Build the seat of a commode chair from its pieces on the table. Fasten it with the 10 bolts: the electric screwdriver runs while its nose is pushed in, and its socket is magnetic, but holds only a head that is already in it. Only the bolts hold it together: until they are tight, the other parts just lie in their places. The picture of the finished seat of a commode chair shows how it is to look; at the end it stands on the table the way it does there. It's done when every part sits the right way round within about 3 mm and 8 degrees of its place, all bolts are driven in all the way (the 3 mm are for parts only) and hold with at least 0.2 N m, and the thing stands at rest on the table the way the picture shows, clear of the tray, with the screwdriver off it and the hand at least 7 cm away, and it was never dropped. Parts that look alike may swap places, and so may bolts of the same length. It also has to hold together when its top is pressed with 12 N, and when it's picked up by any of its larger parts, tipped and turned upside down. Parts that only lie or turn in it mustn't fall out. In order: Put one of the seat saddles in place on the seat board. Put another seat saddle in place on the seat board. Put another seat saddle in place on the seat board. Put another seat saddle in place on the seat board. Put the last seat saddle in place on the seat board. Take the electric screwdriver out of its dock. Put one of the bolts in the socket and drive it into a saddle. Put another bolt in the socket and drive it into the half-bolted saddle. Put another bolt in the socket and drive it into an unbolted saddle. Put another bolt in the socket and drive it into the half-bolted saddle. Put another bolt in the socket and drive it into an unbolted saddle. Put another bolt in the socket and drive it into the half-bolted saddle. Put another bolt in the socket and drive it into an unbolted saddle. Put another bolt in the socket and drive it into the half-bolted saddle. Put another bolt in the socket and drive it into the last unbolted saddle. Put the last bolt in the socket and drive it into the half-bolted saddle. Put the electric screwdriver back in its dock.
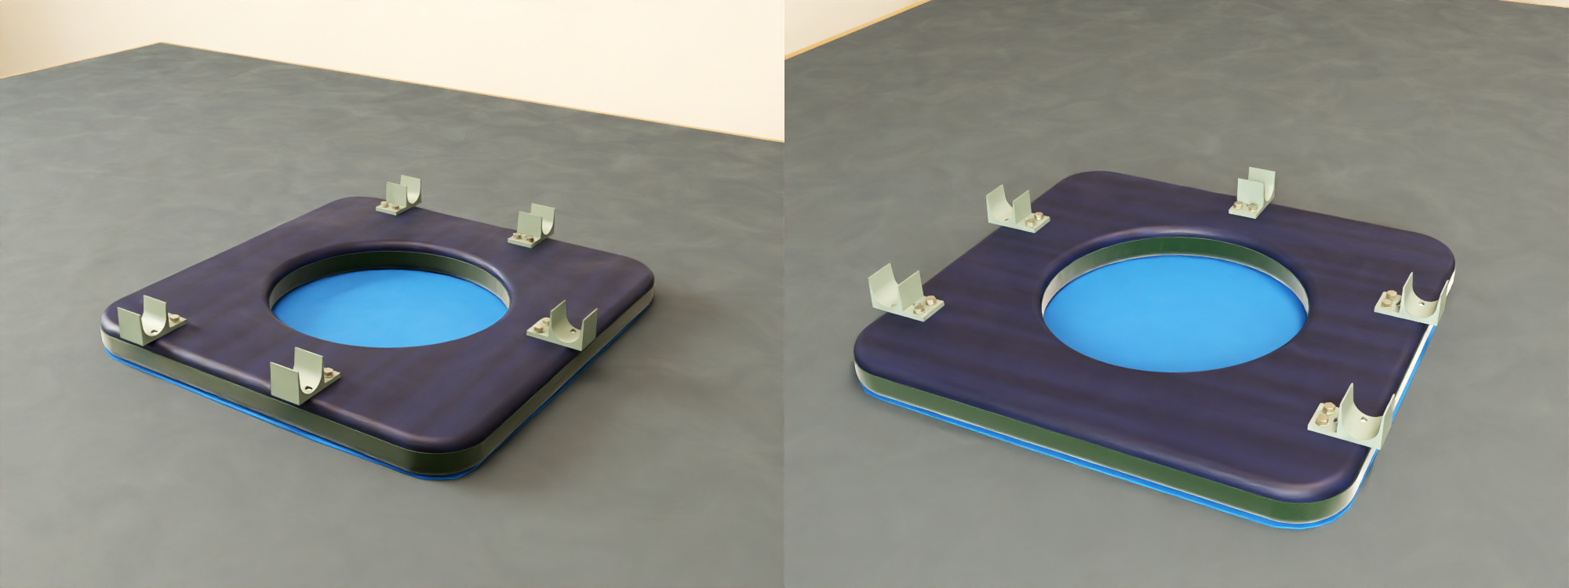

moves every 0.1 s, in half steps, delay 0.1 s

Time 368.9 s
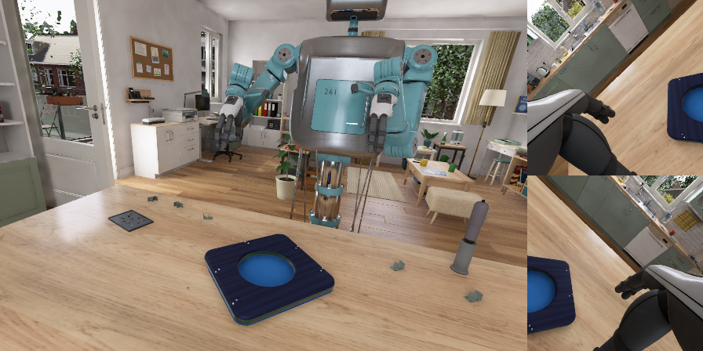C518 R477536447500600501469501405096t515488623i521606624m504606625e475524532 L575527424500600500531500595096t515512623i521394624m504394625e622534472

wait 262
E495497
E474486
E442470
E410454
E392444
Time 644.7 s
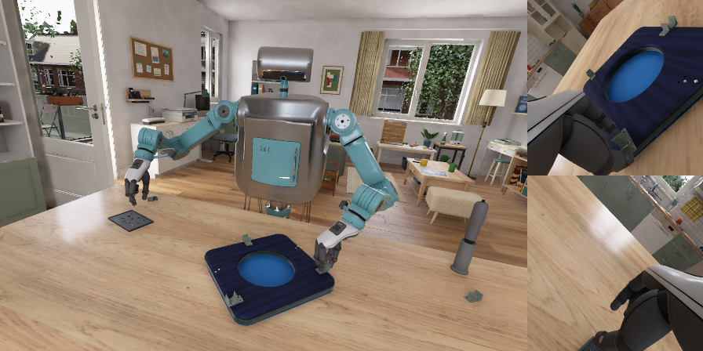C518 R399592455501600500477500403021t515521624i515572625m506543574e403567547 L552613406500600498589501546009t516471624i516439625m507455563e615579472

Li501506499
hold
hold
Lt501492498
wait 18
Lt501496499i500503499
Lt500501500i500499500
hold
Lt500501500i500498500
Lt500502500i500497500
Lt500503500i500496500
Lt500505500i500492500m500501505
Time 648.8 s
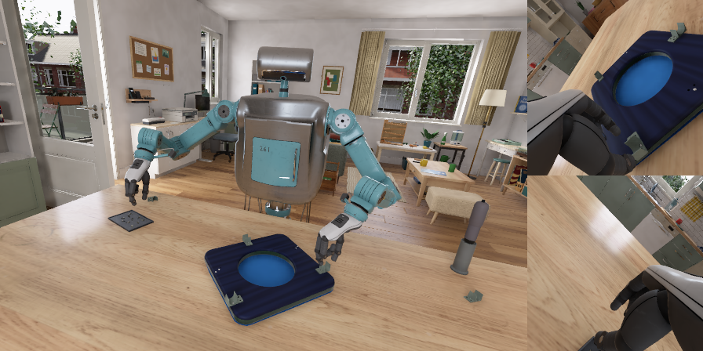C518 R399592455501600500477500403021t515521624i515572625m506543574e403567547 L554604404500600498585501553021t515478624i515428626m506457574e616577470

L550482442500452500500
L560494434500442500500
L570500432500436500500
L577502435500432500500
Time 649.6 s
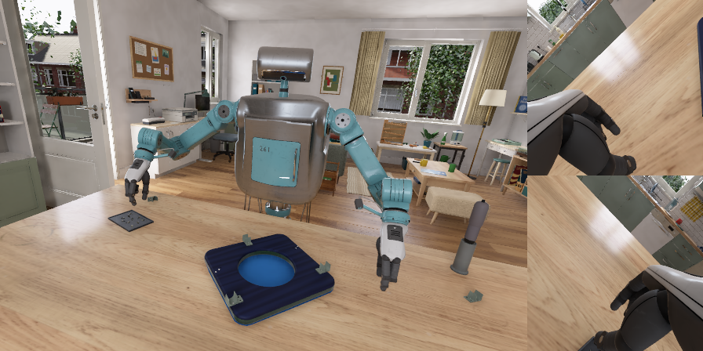C518 R399592455501600500477500403021t515521624i515572625m506543574e403567547 L587602379500600499506501600022t515479624i515428626m506457574e614577467

L599502474500430498500
L600504482500430498500
L603504488500430498500
L603504496500430500500
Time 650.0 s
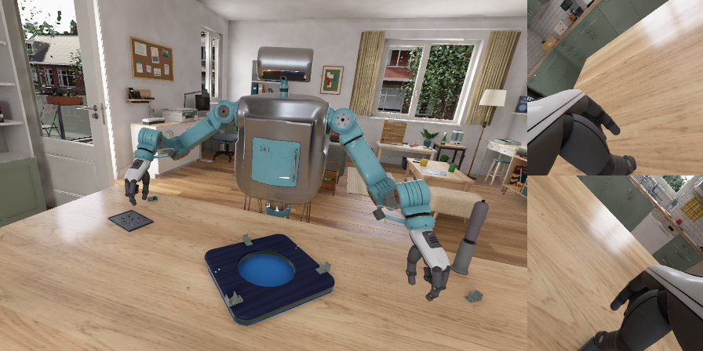C518 R399592455501600500477500403021t515521624i515572625m506543574e403567547 L605602375500600500462500593022t515479624i515428626m506457574e613577466

L602500502500428500500
L601500512502426498500
L600500521502426498500
L594502530500426498500
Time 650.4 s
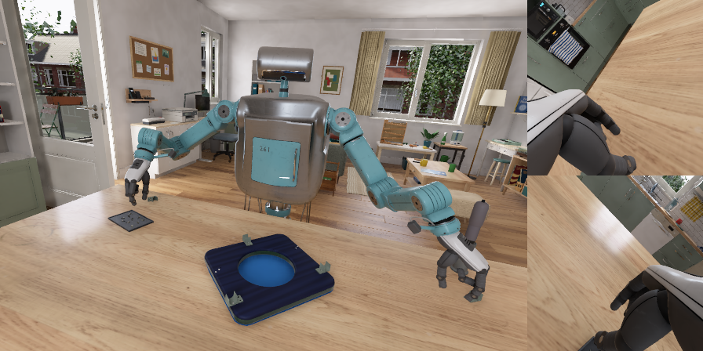C518 R399592455501600500477500403021t515521624i515572625m506543574e403567547 L629602378500600500417500555022t515479624i515428626m506457574e611575462

L588504535500426500500
L579504540502426500500
L572504545502426498500
L560508547502432498500
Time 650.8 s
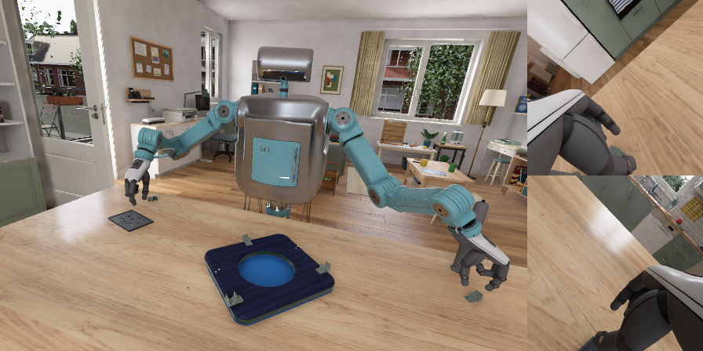C518 R399592455501600500477500403021t515521624i515572625m506543574e403567547 L643603385499600500401499511022t515479624i515428626m506457574e610573459

L549514543500440500500
L536522533500454500500
L523530521502472498500
L514530512502486498500
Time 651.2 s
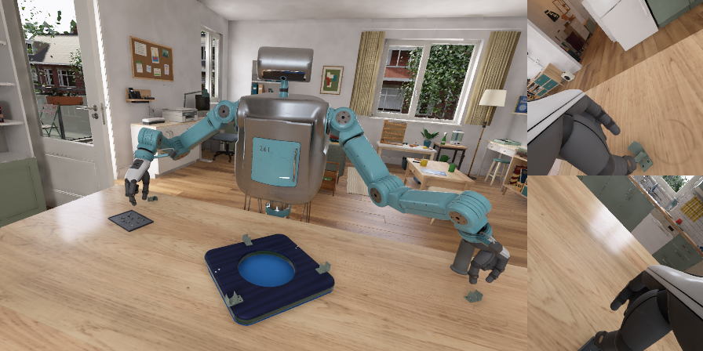C518 R399592455501600500477500403021t515521624i515572625m506543574e403567547 L652608392499600500403499476022t515479624i515428626m506457574e610572457

L505524505
L500514502
hold
L500502500
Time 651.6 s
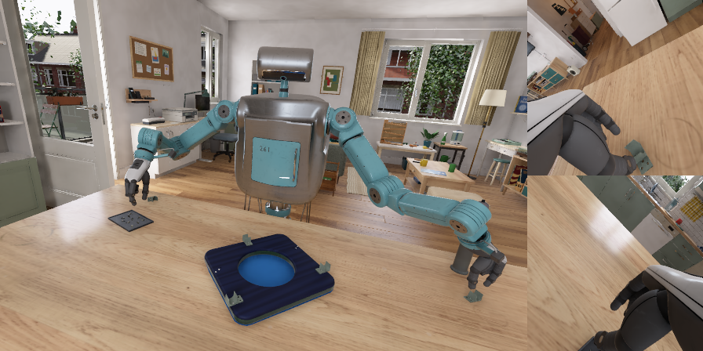C518 R399592455501600500477500403021t515521624i515572625m506543574e403567547 L652611393500600500403500475022t515479624i515428626m506457574e609572457

hold
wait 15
L500502500
L500506500
L498514500
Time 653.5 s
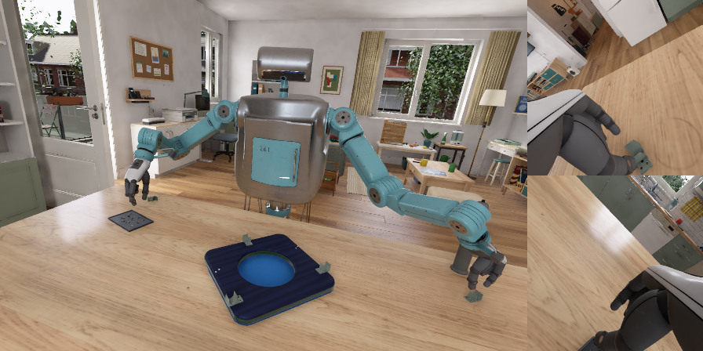C518 R399592455501600500477500403021t515521624i515572625m506543574e403567547 L652612393500600500403500475022t515479624i515428626m506457574e609572457

L498522500498502500500
L498526500
L498526500
L498522500
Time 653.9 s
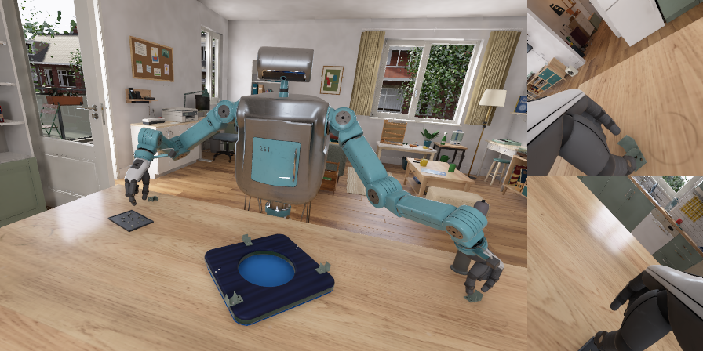C518 R399592455501600500477500403021t515521624i515572625m506543574e403567547 L652617393499600499403499476022t515479624i515428626m506457574e608574458

L500514500
L500506500
hold
L500502500t500498500i500503500
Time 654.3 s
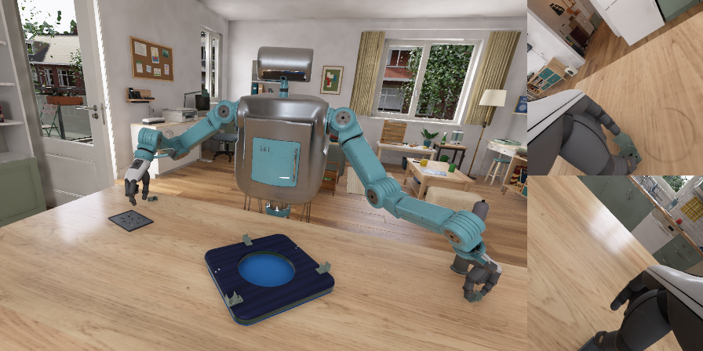C518 R399592455501600500477500403021t515521624i515572625m506543574e403567547 L652618393500600499403499476022t515479624i515428626m506457574e608574458

Lt500492500i500506500
Lt500489500i500507500
Lt500496500i500507499
Lt500496500i500506500
Lt500499499i500504499
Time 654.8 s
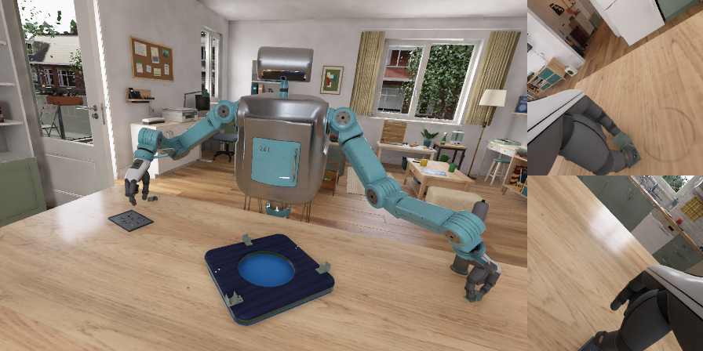C518 R399592455501600500477500403021t515521624i515572625m506543574e403567547 L652618393500600499403499476010t515471624i515436626m506457574e608574458

Lt501494498i501506498m500500497
Lt501492498i501507498
Lm500500497
Lm500500497
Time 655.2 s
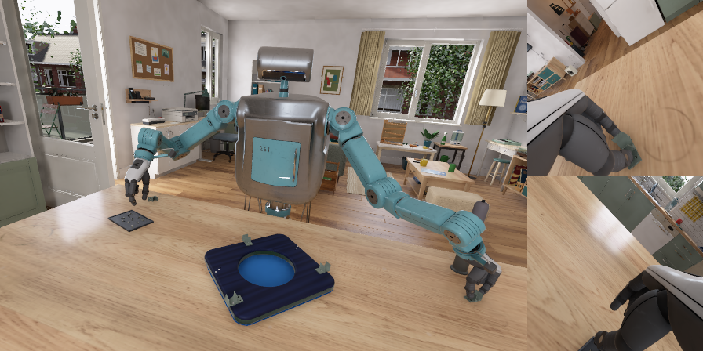C518 R399592455501600500477500403021t515521624i515572625m506543574e403567547 L652618393500600499403499476008t515470624i516437625m506456572e608574458

Li501507498m500500497
Lm500500497
Lm500500497
Lm500500497
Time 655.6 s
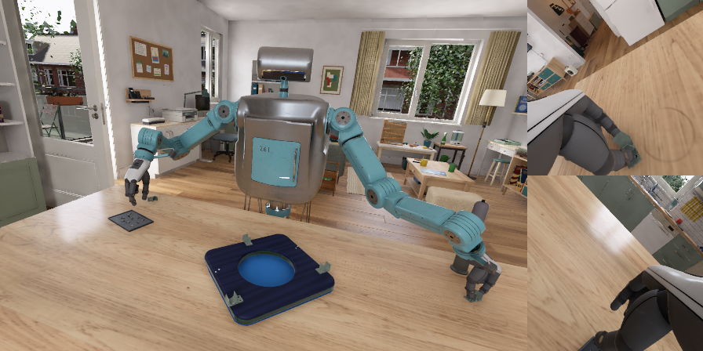C518 R399592455501600500477500403021t515521624i515572625m506543574e403567547 L652618393500600499403499476008t515470624i516437625m506456568e608574458

Lm500500497
Lm500500497
hold
Lm500499498
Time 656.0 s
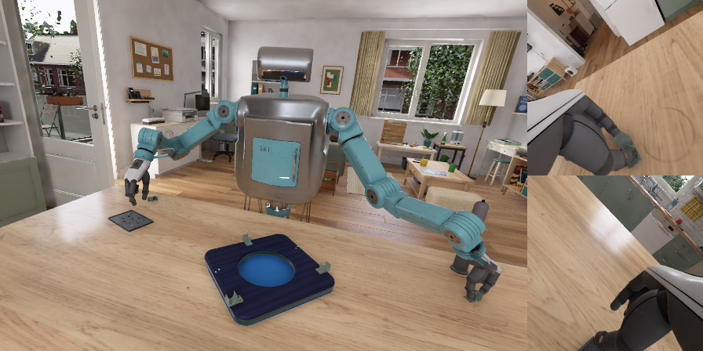C518 R399592455501600500477500403021t515521624i515572625m506543574e403567547 L652618393500600499403499476009t515470624i516437625m506456563e608574458

hold
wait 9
L500496500
L500492500
L500480500
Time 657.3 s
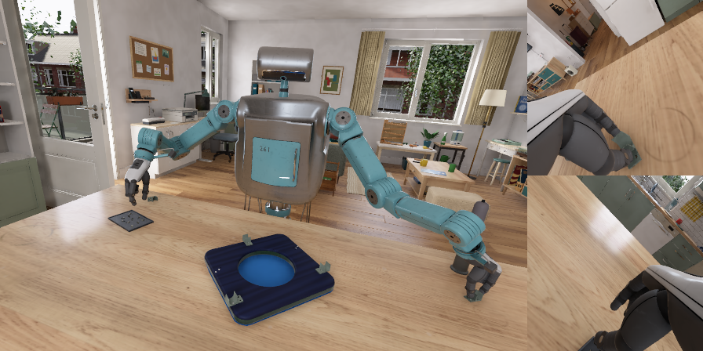C518 R399592455501600500477500403021t515521624i515572625m506543574e403567547 L652618393500600499403499476009t515470624i516437625m506455563e608574458

L498464500
L493452495500504500500
L486448488500508500500
L472454474500518500500
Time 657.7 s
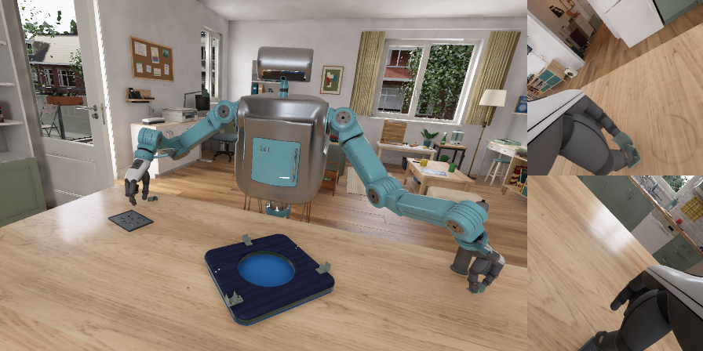C518 R399592455501600500477500403021t515521624i515572625m506543574e403567547 L650607391500600499402499481009t515470624i516437625m506455563e609573458

L455464460500528500500
L437480449500536500500
L426492441500544500500
L421500437500548500500
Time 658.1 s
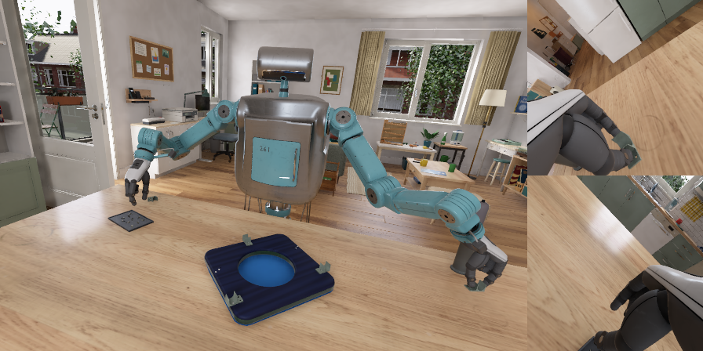C518 R399592455501600500477500403021t515521624i515572625m506543574e403567547 L638604382500600499400500504009t515470624i516437625m506455563e605572454

L421500435500548500500e479494481
L418498440500546502500
L412500445500546502500
L405500452500546500500
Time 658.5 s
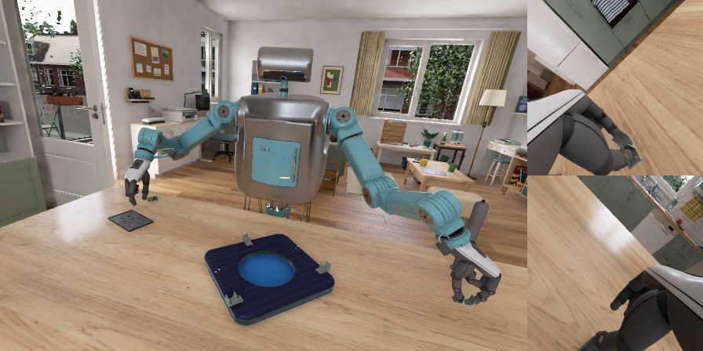C518 R399592455501600500477500403021t515521624i515572625m506543574e403567547 L618603368500600500409499542009t515470624i516437625m506455563e600571450

L405500460498544500500
L403500463498544502500
L403500465500544502500
L402498469500544500500
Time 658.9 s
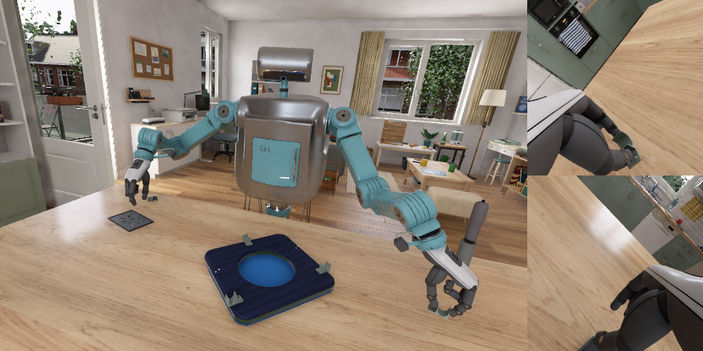C518 R399592455501600500477500403021t515521624i515572625m506543574e403567547 L600603361499600501425499566009t515470624i516437625m506455563e593571448

L399496475498544500500
L398498484498544502500
L397498488500544502500
L397496490500542500500
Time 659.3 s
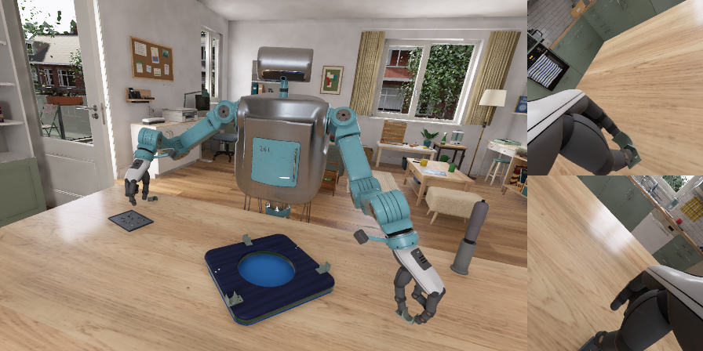C518 R399592455501600500477500403021t515521624i515572625m506543574e403567547 L579603357499600500449499586009t515470624i516437625m506455563e586571447

L398498494500542500500
L398500496500542500500e475496494
L398502498500542502500
L399502504500542502500
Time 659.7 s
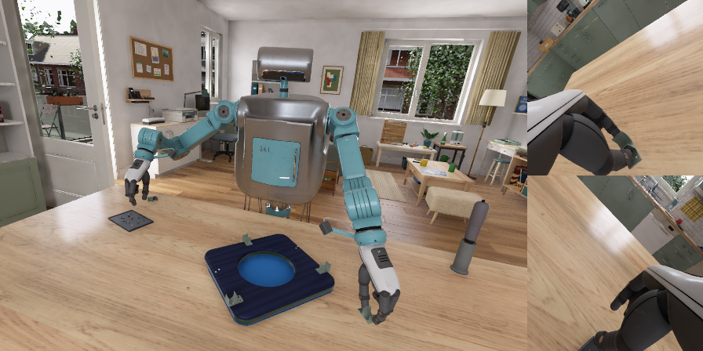C518 R399592455501600500477500403021t515521624i515572625m506543574e403567547 L557603356500600501478499598009t515470624i516437625m506455563e580570445

L400500510500542502500
L400498518500542500500
L397500524500542500500
L397500528498542502500e481494497
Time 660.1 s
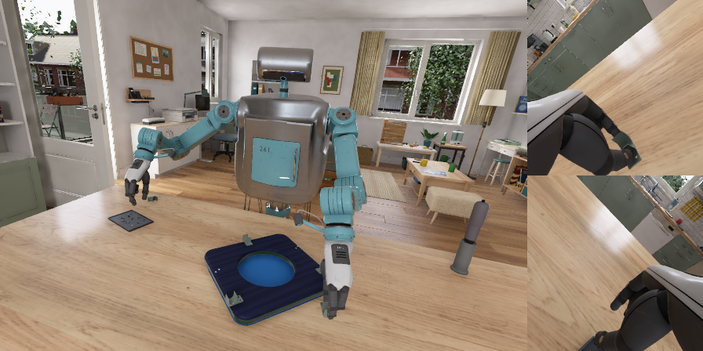C518 R399592455501600500477500403021t515521624i515572625m506543574e403567547 L536603360500600501509499600009t515470624i516437625m506455563e573570445

L400500532500542502500
L404500535500542500500
L405502537500542500500e473496498
L408500543500542502500
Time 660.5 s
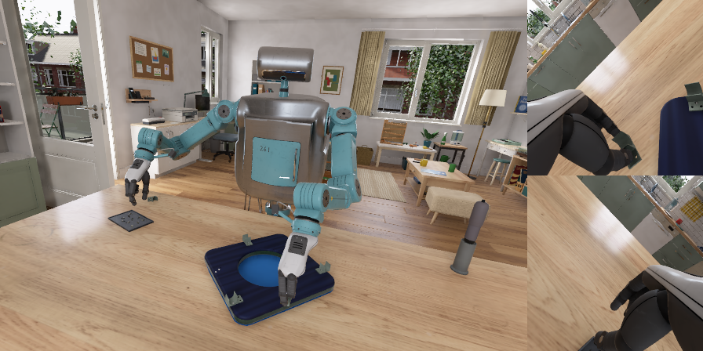C518 R399592455501600500477500403021t515521624i515572625m506543574e403567547 L515603367501600500539500592009t515470624i516437625m506455563e568568445

L411496550500542502500
L412496558500542502500
L414500560500542500500
L419500561500542500500
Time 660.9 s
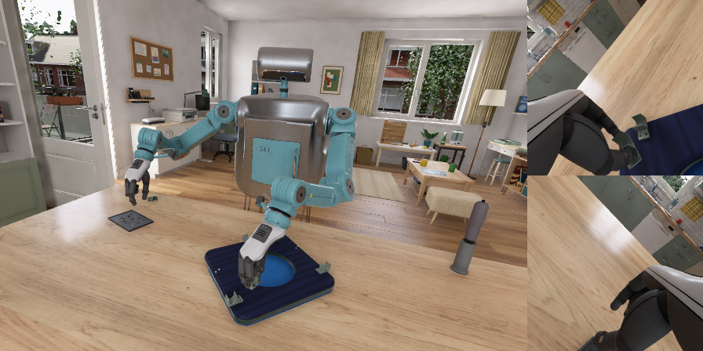C518 R399592455501600500477500403021t515521624i515572625m506543574e403567547 L494602380501600500568500573009t515470624i516437625m506455563e562569446

L419498561502542500500
L426502556502538500500
L437510548500532500500
L455518535500524502500
